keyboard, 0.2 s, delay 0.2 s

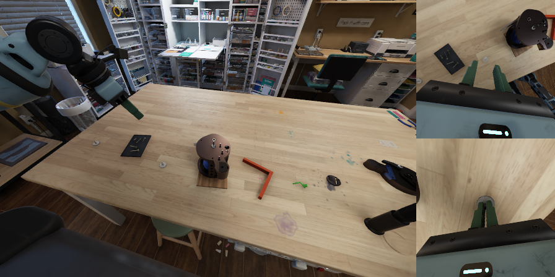R 753 499 92, -1 100 0, 31 0 -95, 6. L -227 241 371, 29 93 24, 65 0 -76, 36. Base. Head 14 44. Camera 516, 0 69 72, 100 0 0

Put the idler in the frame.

R> r10 s1 x6
